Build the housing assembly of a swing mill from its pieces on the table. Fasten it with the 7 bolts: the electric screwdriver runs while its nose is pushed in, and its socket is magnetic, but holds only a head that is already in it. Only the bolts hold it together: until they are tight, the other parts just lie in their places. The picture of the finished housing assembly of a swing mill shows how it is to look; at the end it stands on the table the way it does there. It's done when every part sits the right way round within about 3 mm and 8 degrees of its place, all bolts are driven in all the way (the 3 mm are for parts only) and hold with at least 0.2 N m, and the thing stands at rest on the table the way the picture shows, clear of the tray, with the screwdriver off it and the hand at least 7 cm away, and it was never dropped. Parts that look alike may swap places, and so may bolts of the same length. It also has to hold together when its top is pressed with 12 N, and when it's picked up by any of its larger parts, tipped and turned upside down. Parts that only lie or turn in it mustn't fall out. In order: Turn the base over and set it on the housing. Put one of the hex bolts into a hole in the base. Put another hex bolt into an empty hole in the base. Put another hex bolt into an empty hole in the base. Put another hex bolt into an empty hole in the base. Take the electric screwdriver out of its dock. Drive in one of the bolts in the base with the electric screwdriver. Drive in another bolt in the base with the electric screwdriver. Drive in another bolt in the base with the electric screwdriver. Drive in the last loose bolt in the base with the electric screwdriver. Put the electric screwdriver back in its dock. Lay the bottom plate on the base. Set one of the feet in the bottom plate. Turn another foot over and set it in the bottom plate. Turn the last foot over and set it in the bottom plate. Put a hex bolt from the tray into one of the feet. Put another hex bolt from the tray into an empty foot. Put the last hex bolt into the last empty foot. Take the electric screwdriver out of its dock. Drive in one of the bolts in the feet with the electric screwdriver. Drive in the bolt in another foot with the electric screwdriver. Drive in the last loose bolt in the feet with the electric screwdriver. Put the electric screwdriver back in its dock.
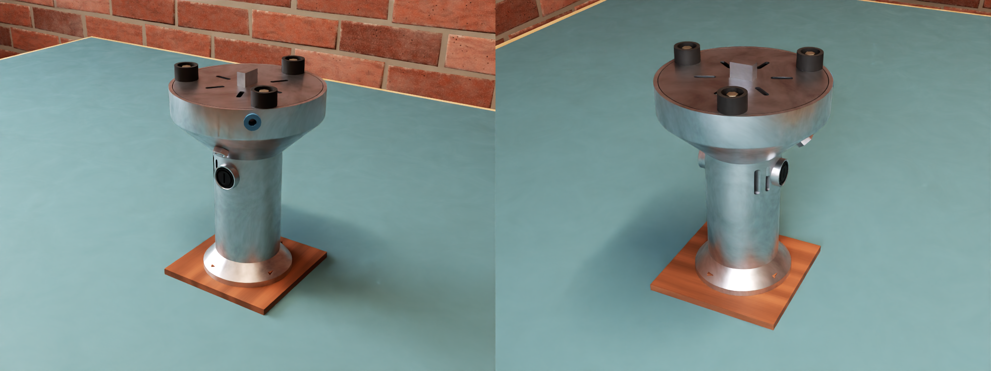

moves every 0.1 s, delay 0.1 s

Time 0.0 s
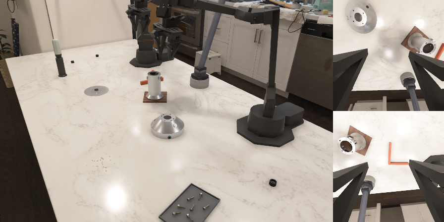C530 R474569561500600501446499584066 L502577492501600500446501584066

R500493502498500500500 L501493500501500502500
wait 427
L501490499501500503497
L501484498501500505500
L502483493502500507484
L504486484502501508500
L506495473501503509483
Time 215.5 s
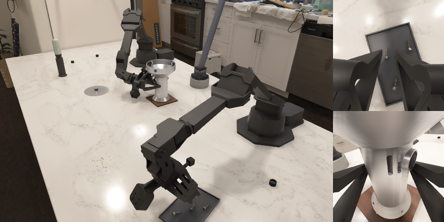C530 R500620525592516465465501406060 L518630375548584528553497416020

L495490498496502504500
L496497499497501502500
L498504500499501500500
L498505501
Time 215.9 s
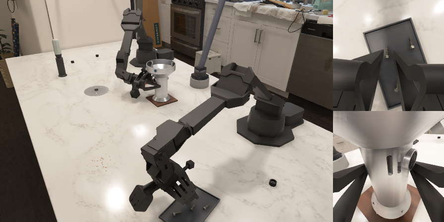C530 R500620525592516465465501406060 L517633375547584526552498414016

L499505501
hold
hold
hold
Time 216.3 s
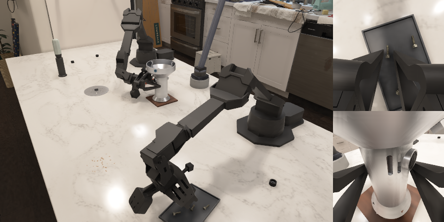C530 R500620525592516465465501406060 L517635376548584526551497414016

hold
hold
hold
hold
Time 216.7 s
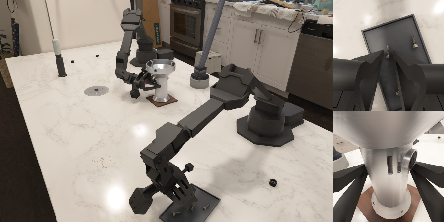C530 R500620525592516465465501406060 L517635376548584526551497414016

hold
hold
hold
hold
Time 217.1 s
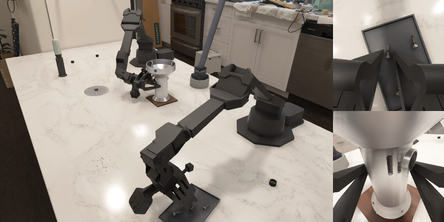C530 R500620525593516465465501406060 L517635376548584526551497414016

hold
hold
hold
hold
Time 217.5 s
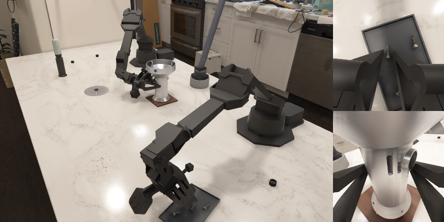C530 R500620525593516465465501406060 L517635376548584526551498414016

hold
hold
L499497500500500501500
L499498500
